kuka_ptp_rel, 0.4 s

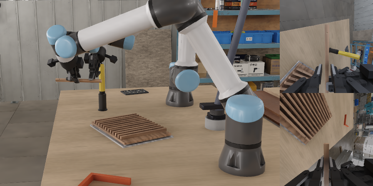R joints -3 -1 127 141 46 22, 529 -145 217, 23 68 -69, 22 66 72, 12. L joints 22 32 78 113 46 5, 597 -125 222, -23 -66 -71, -22 -68 70, 22. Camera 569 1569 539, -14 -96 -23, -99 15 0

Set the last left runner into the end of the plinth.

R: GRIP(0.1)
L: PTP_REL {A1 0.27, A2 0.21, A3 0.18, A4 0.66, A5 0.02, A6 0.37}
